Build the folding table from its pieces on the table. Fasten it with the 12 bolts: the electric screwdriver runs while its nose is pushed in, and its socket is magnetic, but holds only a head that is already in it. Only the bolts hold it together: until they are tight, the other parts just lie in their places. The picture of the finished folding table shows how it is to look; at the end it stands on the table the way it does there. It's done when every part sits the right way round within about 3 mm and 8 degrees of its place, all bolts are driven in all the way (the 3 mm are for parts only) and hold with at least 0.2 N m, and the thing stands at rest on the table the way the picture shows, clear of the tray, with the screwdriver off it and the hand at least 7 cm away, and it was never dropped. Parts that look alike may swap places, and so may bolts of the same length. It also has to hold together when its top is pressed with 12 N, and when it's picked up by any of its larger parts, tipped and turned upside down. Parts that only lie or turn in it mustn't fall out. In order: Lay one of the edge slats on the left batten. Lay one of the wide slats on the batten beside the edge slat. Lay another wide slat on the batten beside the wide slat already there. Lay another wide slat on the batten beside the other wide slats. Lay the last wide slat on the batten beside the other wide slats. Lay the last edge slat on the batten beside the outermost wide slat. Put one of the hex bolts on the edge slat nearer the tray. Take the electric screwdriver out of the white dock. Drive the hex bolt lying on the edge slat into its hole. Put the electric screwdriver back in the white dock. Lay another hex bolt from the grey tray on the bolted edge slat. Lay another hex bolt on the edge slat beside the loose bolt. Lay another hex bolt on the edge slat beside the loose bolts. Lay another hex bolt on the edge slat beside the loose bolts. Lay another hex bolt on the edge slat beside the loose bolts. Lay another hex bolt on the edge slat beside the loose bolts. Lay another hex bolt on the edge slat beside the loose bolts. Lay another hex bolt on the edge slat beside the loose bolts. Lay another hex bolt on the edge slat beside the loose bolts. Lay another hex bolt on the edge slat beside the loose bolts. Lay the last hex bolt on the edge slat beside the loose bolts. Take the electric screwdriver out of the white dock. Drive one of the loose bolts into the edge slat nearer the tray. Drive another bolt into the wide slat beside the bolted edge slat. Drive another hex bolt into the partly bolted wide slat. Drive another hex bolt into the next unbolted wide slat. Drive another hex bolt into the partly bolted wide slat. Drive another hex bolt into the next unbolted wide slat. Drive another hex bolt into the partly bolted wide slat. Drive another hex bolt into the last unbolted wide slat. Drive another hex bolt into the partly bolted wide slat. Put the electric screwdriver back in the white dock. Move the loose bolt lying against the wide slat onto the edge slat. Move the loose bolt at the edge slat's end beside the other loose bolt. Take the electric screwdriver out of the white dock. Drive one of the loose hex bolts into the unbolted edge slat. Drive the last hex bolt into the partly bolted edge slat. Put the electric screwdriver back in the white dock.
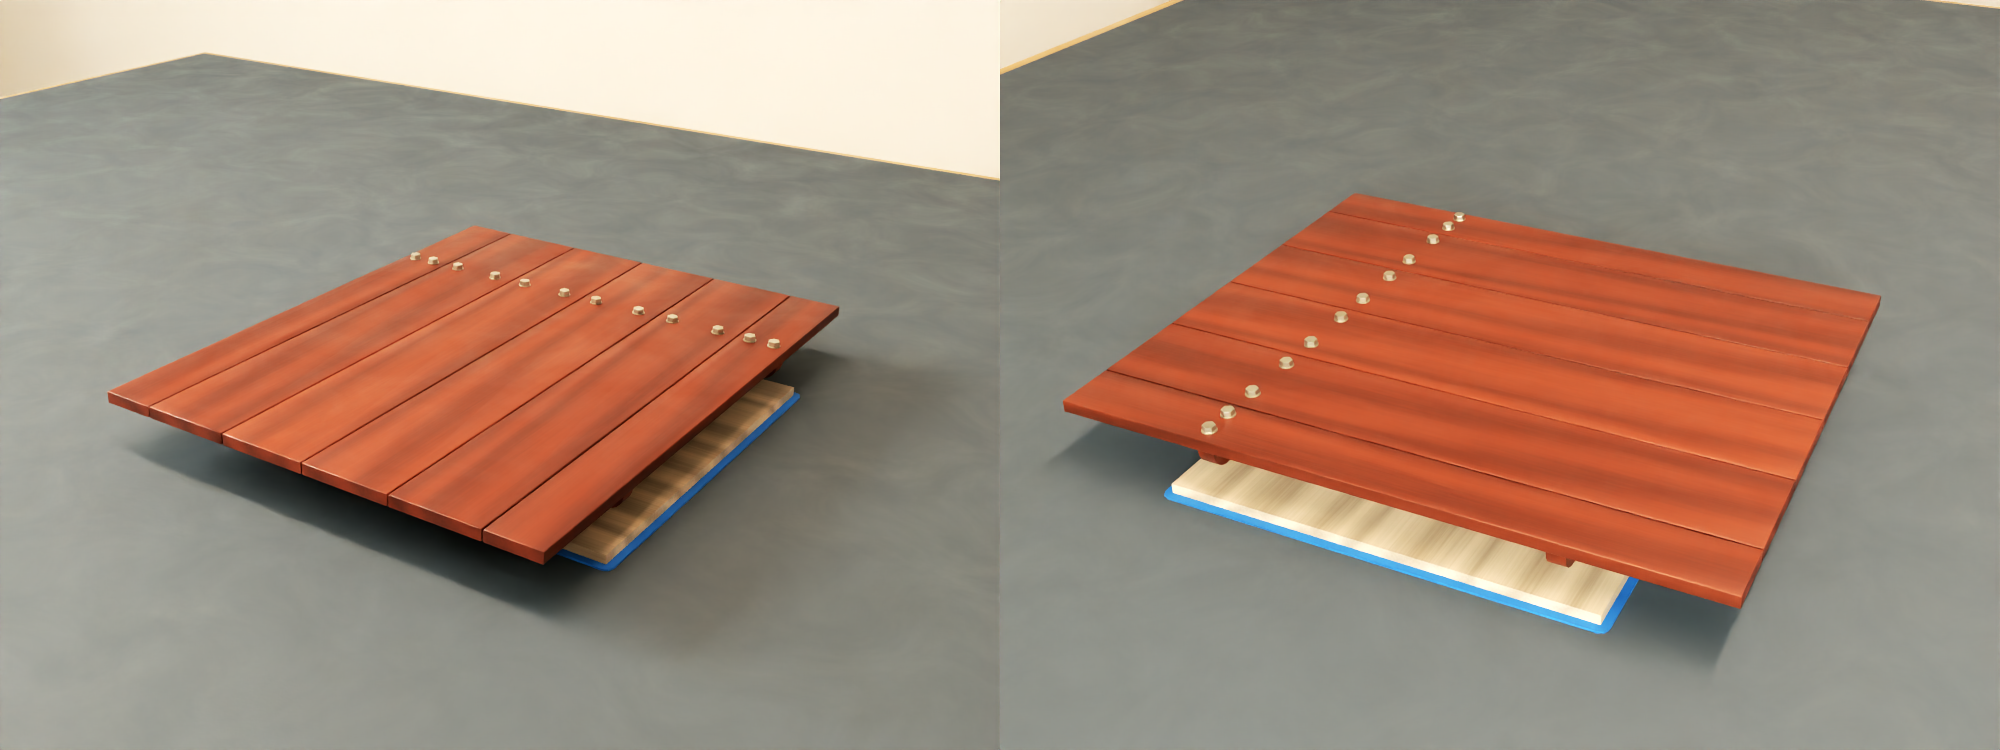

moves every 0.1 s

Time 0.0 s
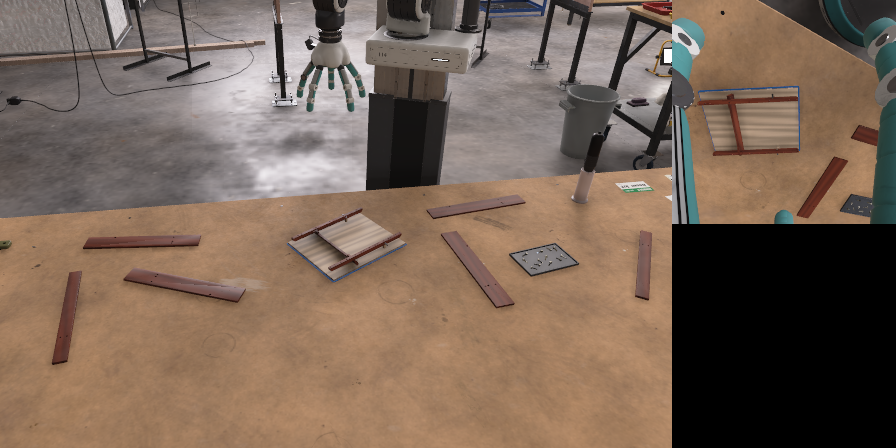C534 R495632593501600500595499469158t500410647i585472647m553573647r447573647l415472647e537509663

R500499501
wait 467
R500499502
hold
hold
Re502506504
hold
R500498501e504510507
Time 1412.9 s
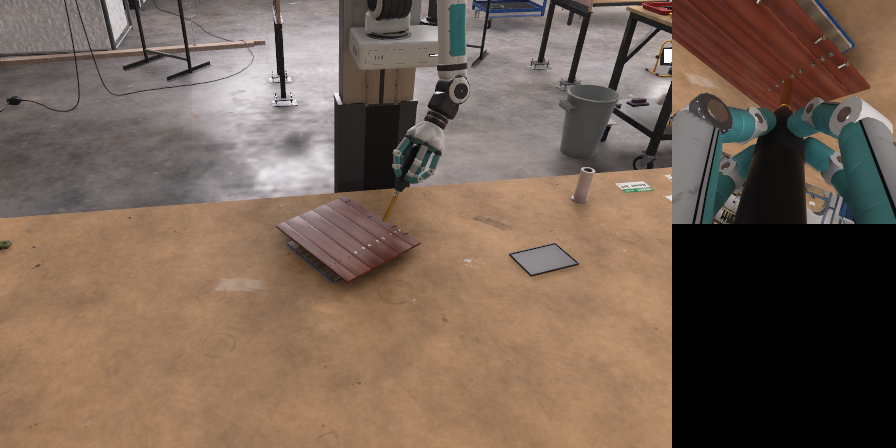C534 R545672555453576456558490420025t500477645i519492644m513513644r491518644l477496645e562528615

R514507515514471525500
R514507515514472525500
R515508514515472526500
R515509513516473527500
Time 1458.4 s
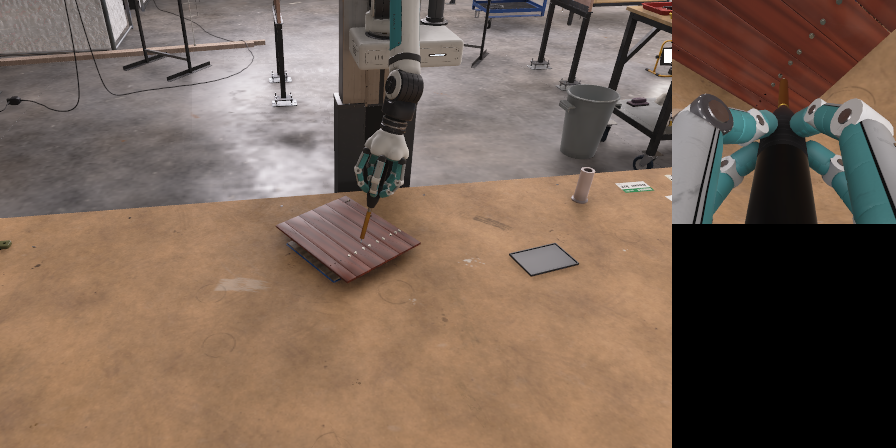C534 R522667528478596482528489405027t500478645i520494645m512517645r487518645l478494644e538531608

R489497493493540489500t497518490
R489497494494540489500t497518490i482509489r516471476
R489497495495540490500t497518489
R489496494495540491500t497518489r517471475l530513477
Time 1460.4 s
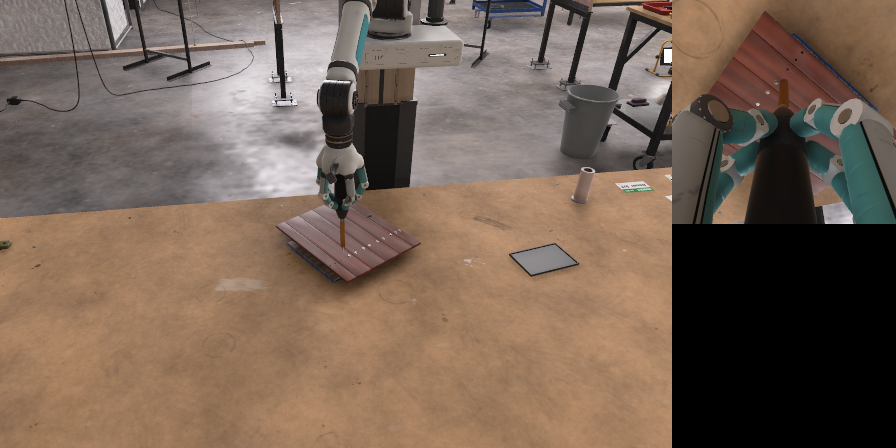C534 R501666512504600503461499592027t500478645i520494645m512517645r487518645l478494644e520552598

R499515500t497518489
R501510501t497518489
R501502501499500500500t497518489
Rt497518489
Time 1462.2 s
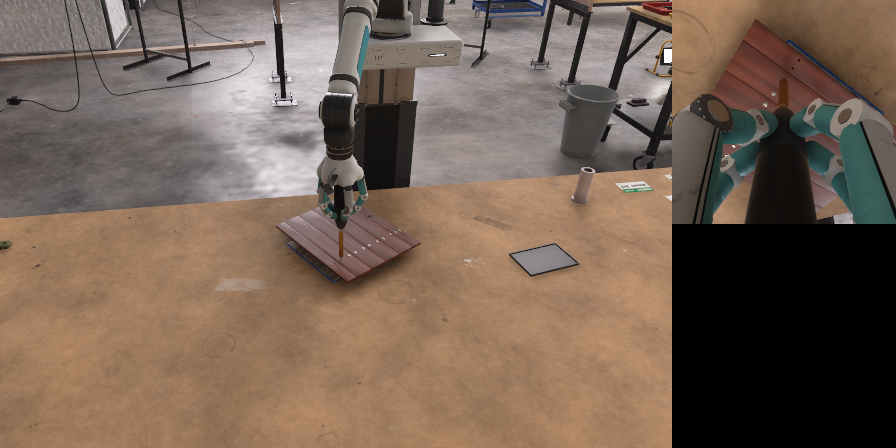C534 R501672512501600502464499593027t500478644i520494645m512517645r487518644l478494644e520556596

R500504501t497518489l529513479
Rt497518489
R500503502t497518489
Rt497518489
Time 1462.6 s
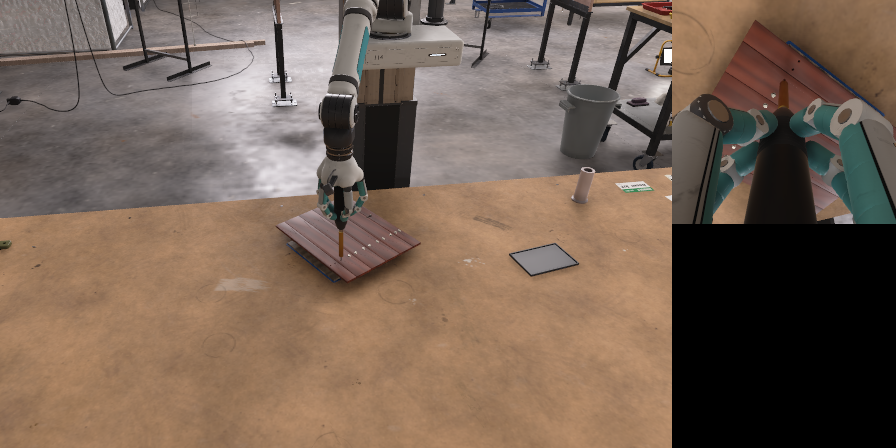C534 R501673512501600502464499593027t500478644i520494645m512517645r487518644l478494644e520557596

Rt497518489
R500502501t497518489r515472478
Rt497518489l529512480
Rt497518489l529512479
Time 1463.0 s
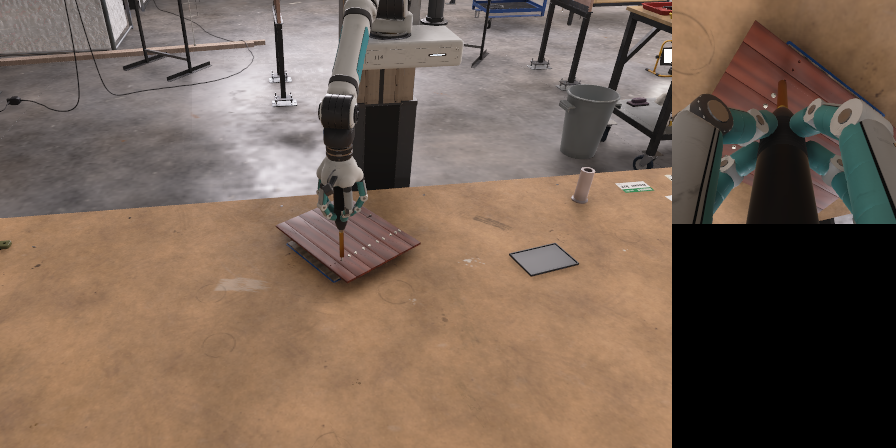C534 R501673511502600501464499593027t500478644i520494645m512517645r487518644l478494644e520557596

Rt497518489
Rt497518489l529513479
R500501503t497518490
R499498503t497518490
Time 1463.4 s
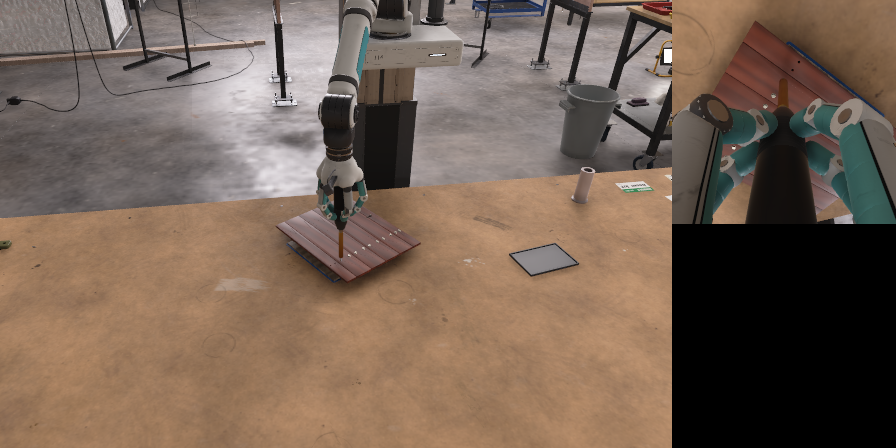C534 R501673511502600501464499593027t500478644i520494645m511517645r487518644l478494644e520557596

R499497503t497518490
R498499503t497518489
Rt497518489
R499500502t497518489
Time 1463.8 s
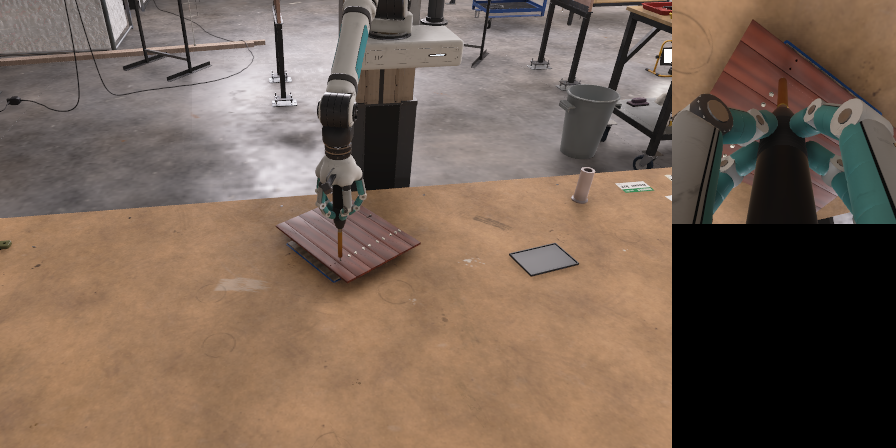C534 R500672512501600501464499593027t500478644i520494645m511517645r487518645l478494644e520556596

R499501502t497518490
R499502502t497518490
R500503502t497518490l528513480
Rt497518490
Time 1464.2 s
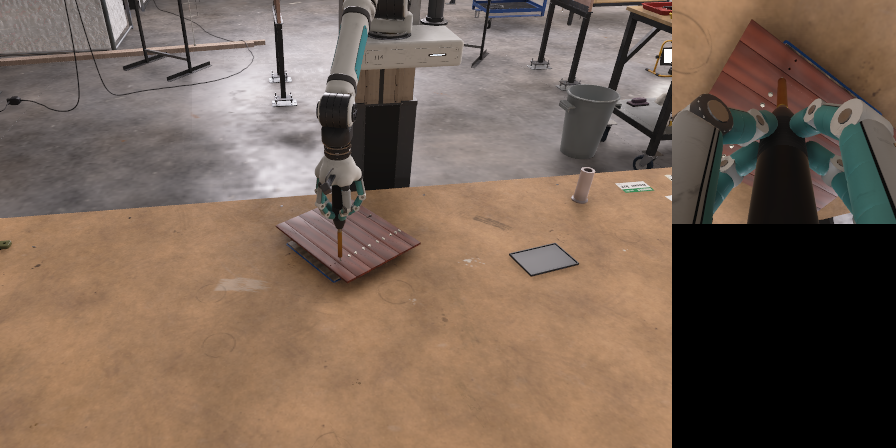C534 R500672512502600501464499593027t500478644i520494645m511517645r487518644l478494644e519556596

Rt497518490
Rt497518489l529513479
Rt497518489
Rt497518489
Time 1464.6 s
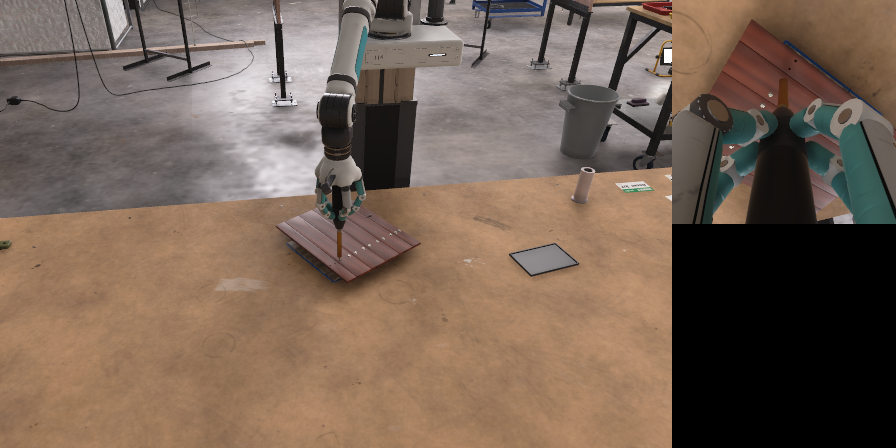C534 R500672512502600501464499593027t500478644i520494645m511517645r487518644l478494644e519556596

Rt497518490
Rt497518490
R501500502t497518490i481507488
R501497502t497518490l528513480
R502496503t497518490
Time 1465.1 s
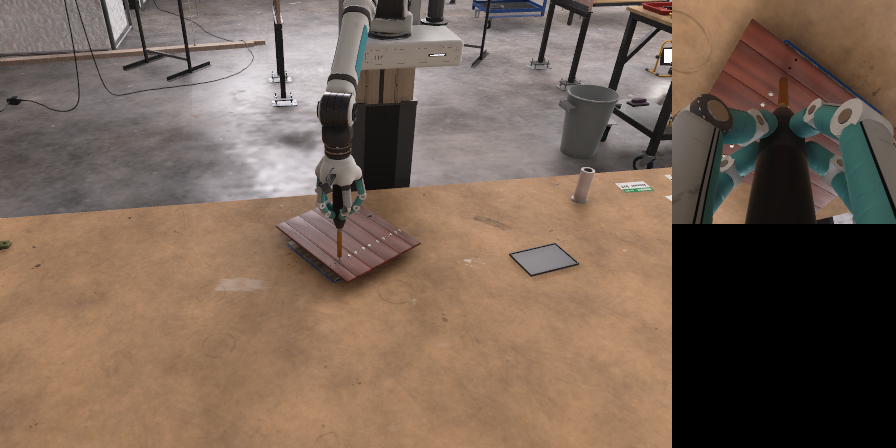C534 R500672512501600501464499593027t500478644i520494645m511517645r487518645l478494644e520556596

Rt497518489r516471477l529513479
R502498502t497518489
R501499502t497518489
R500500501t497518489l529514479
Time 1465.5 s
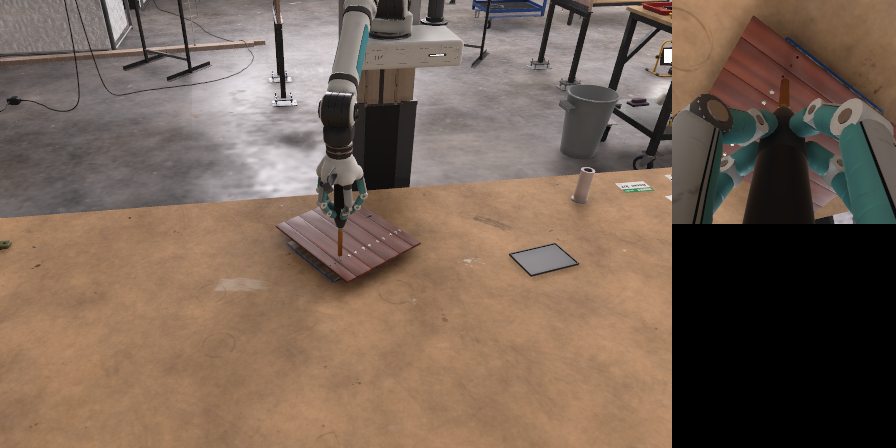C534 R501672513501600502464499593027t500478644i520494645m511517645r487517644l478494644e520555597

R499501501t497518489r515472478
R500502500t497518489
R500502501t497518489
Rt497518489l528513480
Rt497518489
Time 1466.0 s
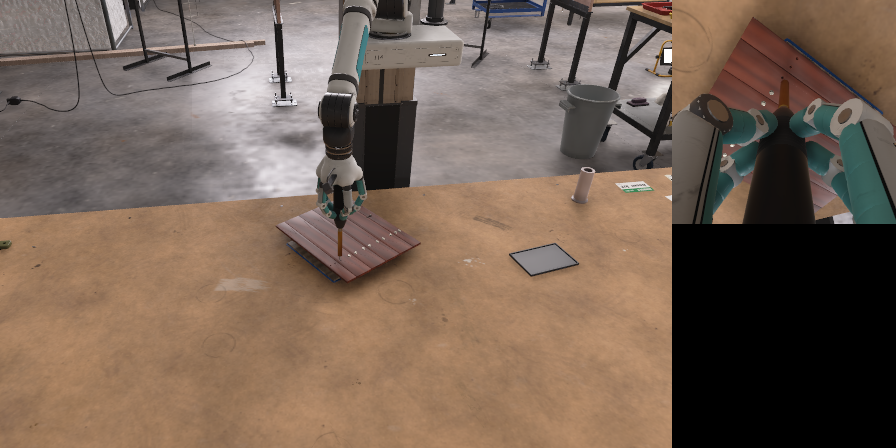C534 R500672512501600502464499593027t500478644i520494645m511517644r487517644l478494644e520556596

Rt497518489
Rt497518489l529514479
Rt497518489
Rt497518489
Rt497518489l528513480
Rt497518489i480507488
Rt497518489
Rt497518489l529514479
R501499501t497518489
R501497500t497518489l528514480
R501497499t497518489
R502498499t497518489l529514479
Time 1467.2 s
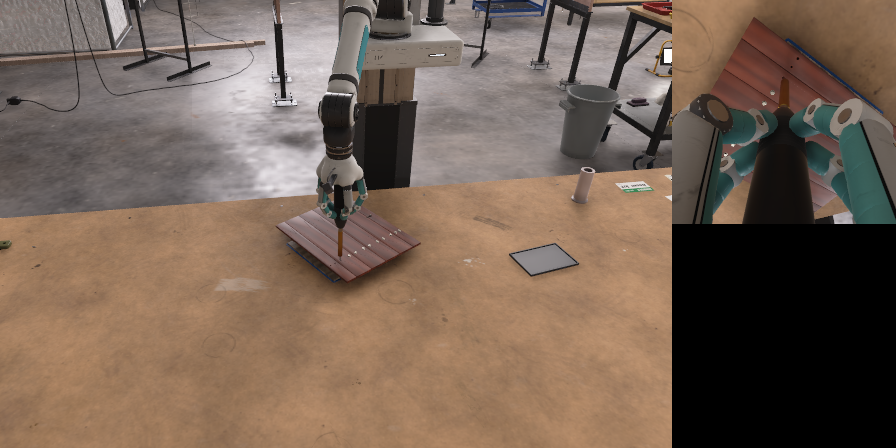C534 R501672512501600502464499593027t500478644i520494645m511517644r487517644l478494644e520556596

R502498499t497518489l530514478
R501499500t497518489
R500500500t497518489l529514479
R500501501t497518489
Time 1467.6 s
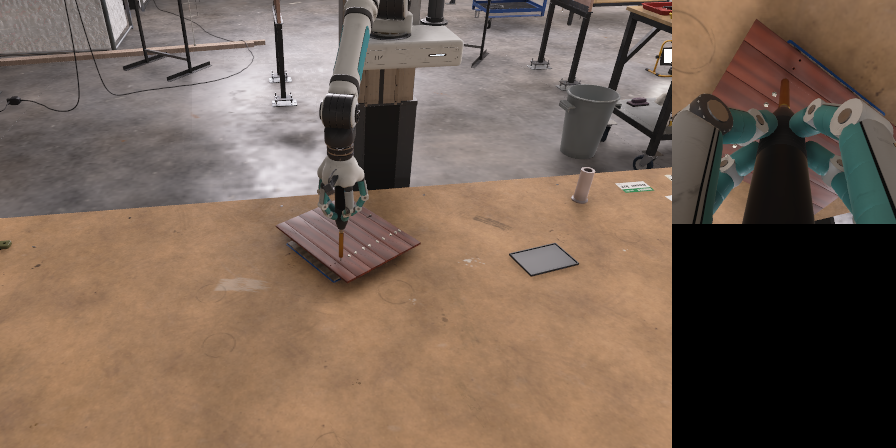C534 R501673512501600502464499593027t500478644i520494645m511517644r487517644l478494644e520557596

R500500501t497518489
Rt497518489
R500498501t497518489
Rt497518489
Rt497518489
Rt497518489
Rt497518489
Rt497518489l530514478
Rt497518489
R500499501t497518489
R500503502t497518489l529514479
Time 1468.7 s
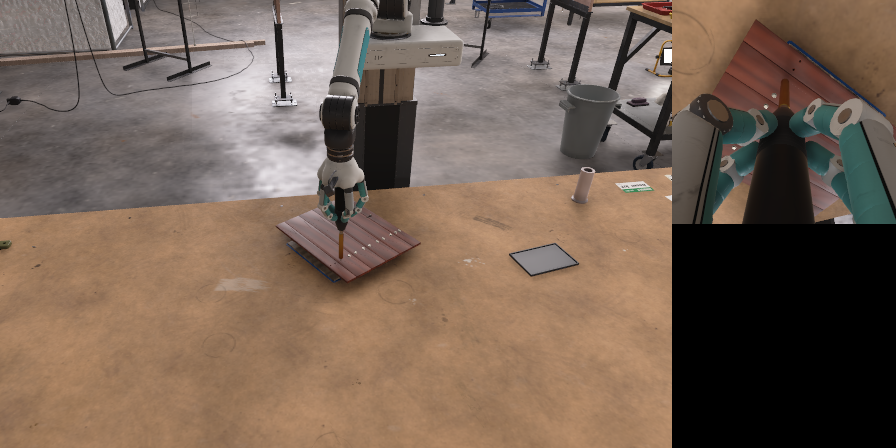C534 R501673512501600502464499593027t500478644i520494645m511517644r487517644l478494644e520557596

R500506502t497518489
R500505502t497518489
R500506502t497518489
Rt497518489i480507487
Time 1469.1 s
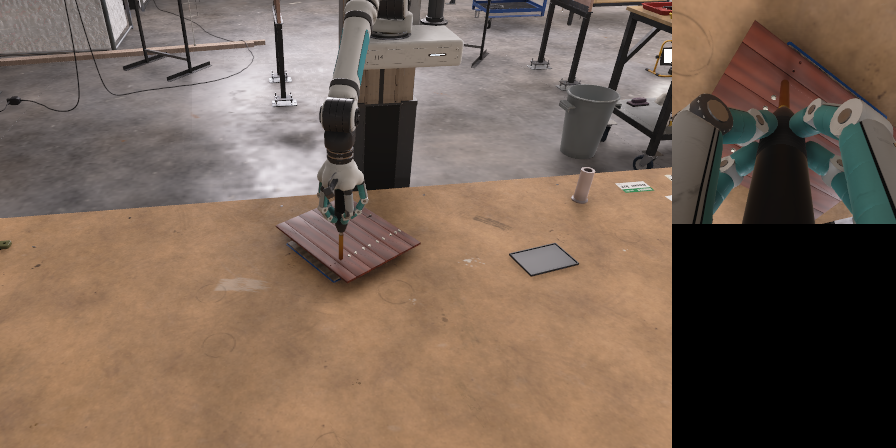C534 R501675512501600501464499593027t500478644i520494645m511517644r487517644l478494644e520558595

R500505503t497518489r515472479
R500506503t497518489
R500506503t497518490
R501506503t497518490l528513480
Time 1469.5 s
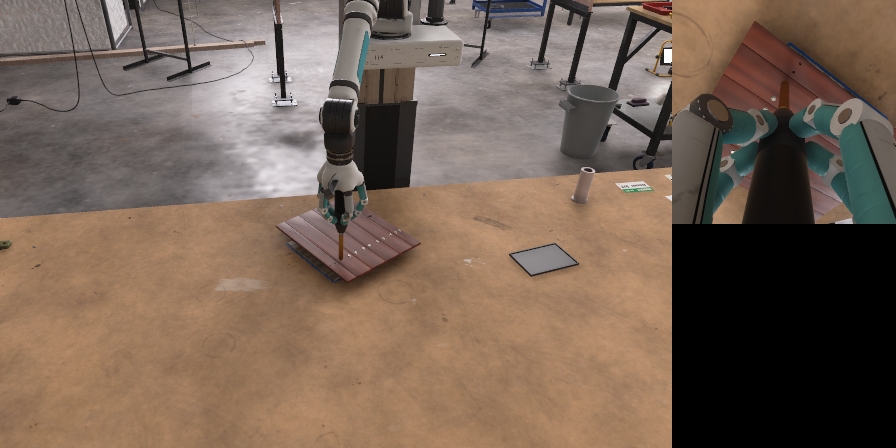C534 R501675511501600501464499593027t500478644i520494644m511517644r487517644l478494644e520559595

R501507504t497518489
R501507504t497519489
R500508503t497519489i480506488
R500509503t497519489
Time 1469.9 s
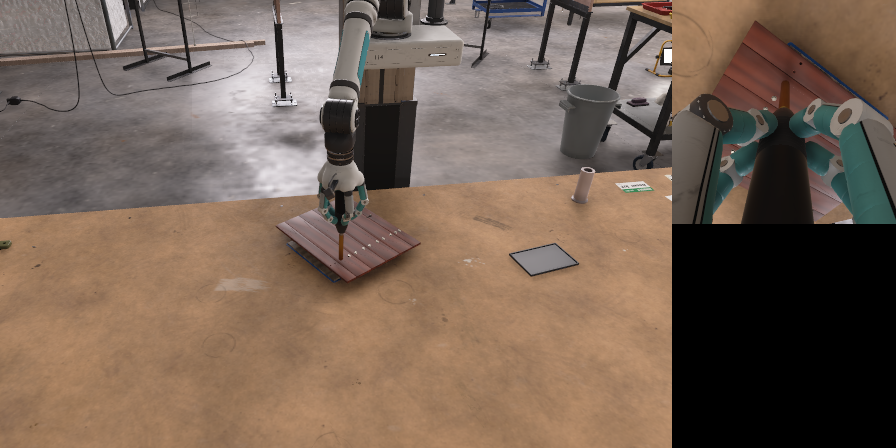C534 R501675511501600501464500593027t500478644i519494644m511517644r487517644l478494644e520559595

Rt497519489
R500510504t497519489l528514480
Rt497519489
R500511504t500520488i473509480m484476480r518476480l530509480
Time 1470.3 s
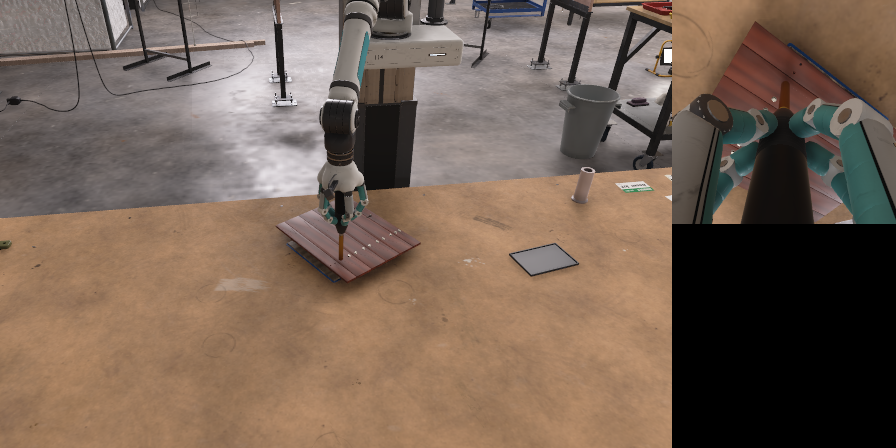C534 R501676511501600501464500593026t500478644i519493644m511517644r487517644l478494644e520559595

R501511504
R501512504i473509481m484476481
Rl529509481
R500512505m483477481
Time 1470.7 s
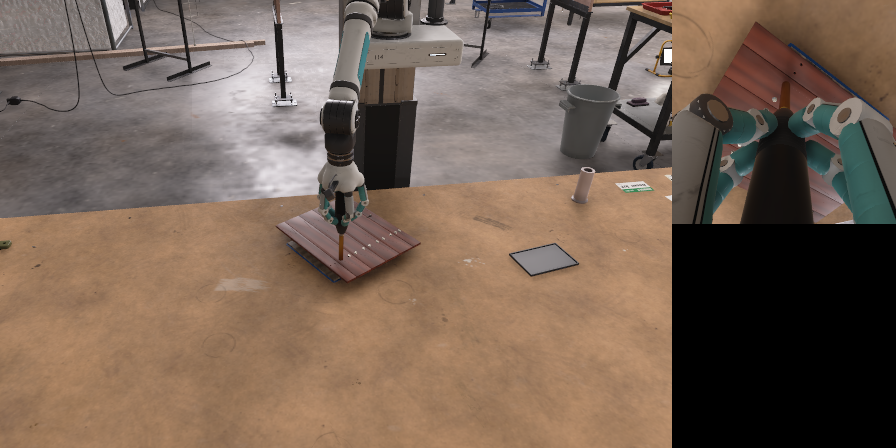C534 R501676511501600501464500593026t500478644i519493644m512516644r488518644l478493644e520560595

R500513505
hold
R500514504
hold
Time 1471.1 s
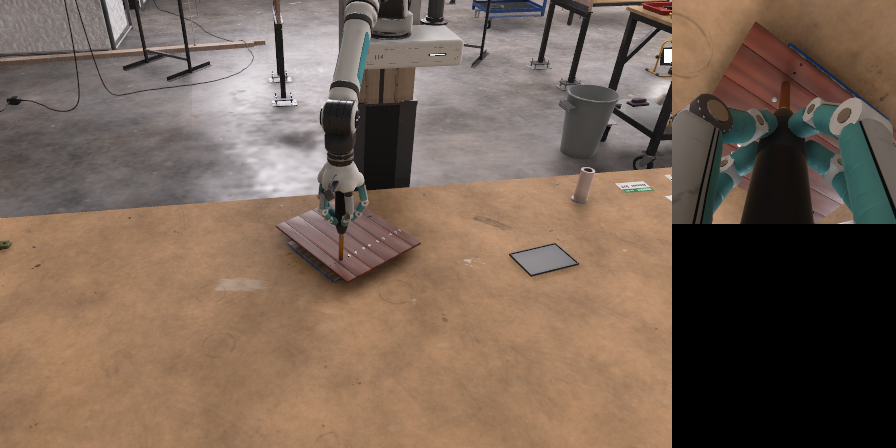C534 R501676511501600501464500593026t500478644i519493644m512516644r488518644l478493644e520560595

R500515505
hold
R500516505
R500516505
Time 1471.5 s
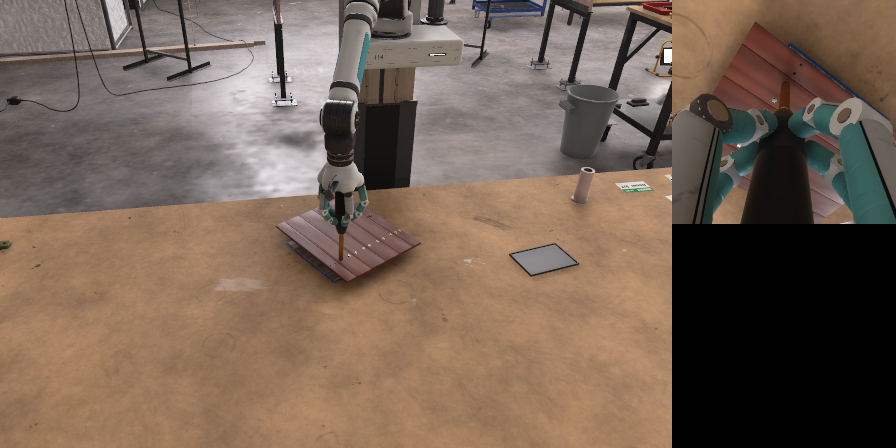C534 R501676511501600501464500593026t500478644i519493644m512516644r488518644l478493644e520560595

R500517505
hold
hold
hold
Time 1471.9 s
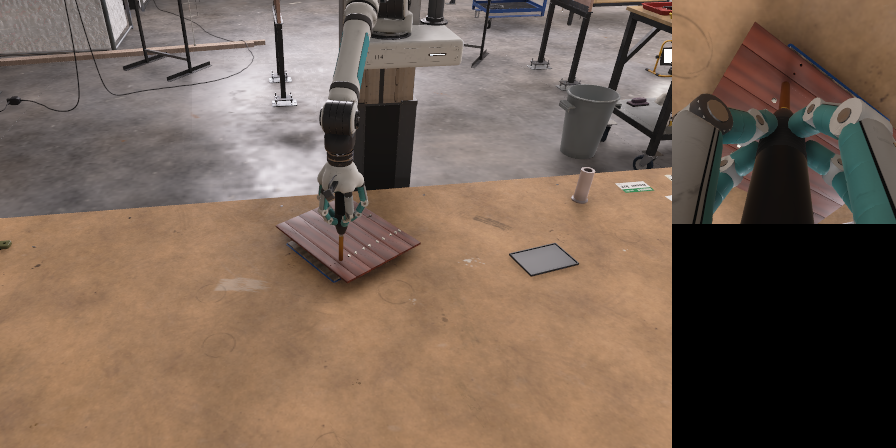C534 R501676511501600500464500593026t500478644i519493644m512516644r488518644l478493644e520560595

hold
hold
hold
hold
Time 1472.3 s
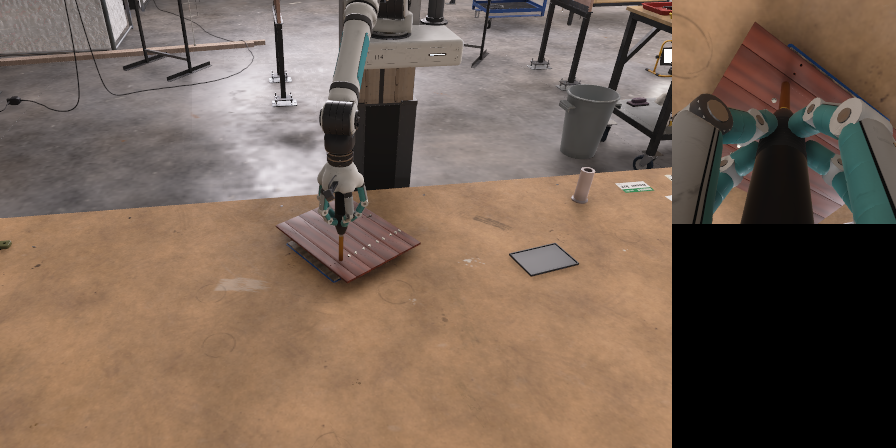C534 R501676511501600500464500593026t500478644i519493644m512516644r488518644l478493644e520560595

hold
hold
hold
hold
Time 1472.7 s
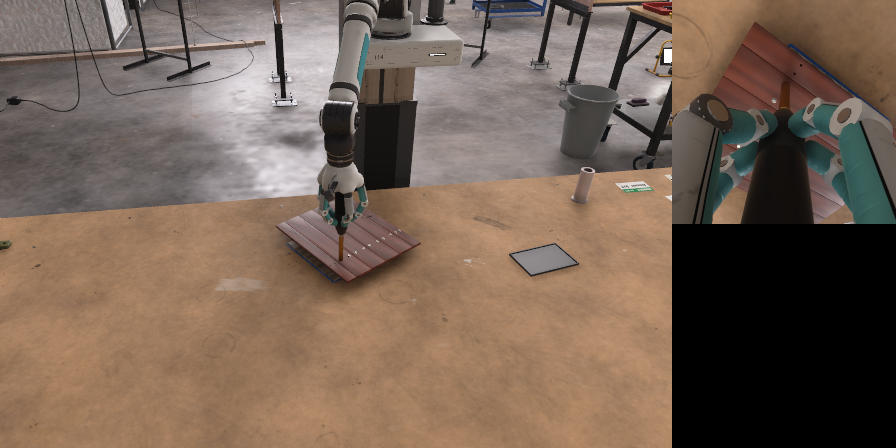C534 R501677511501600501464500593026t500478644i519493644m512516644r488518644l478493644e520560595

hold
hold
Rr515474481
Rr509473483l528498483
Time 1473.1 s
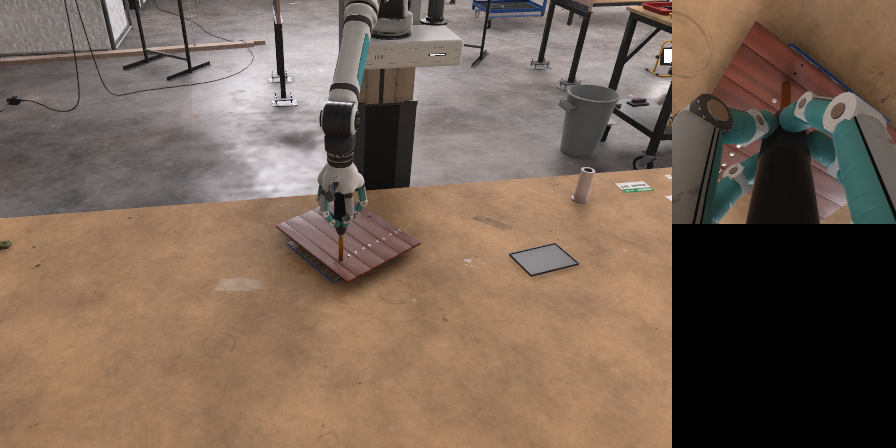C534 R501677512502600501463500593027t500479644i515484643m520508642r499522642l479506642e520560595

Ri478518483l528494484
Rm475487484r503472485
hold
hold
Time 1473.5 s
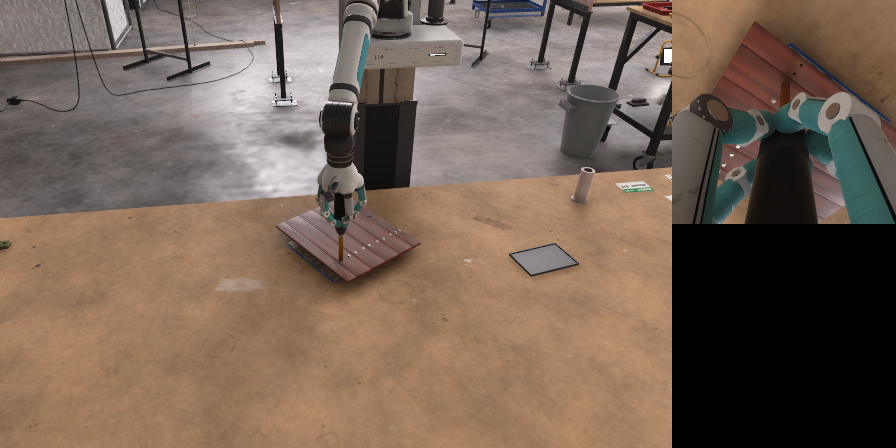C534 R501677512502600501464500593027t500478644i514483642m520507642r500521642l480507641e520560595

hold
hold
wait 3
Rt500515492i482511488m484487488r507480488l522499488
Rt500505498i494505497m493496497r501492497l508498497
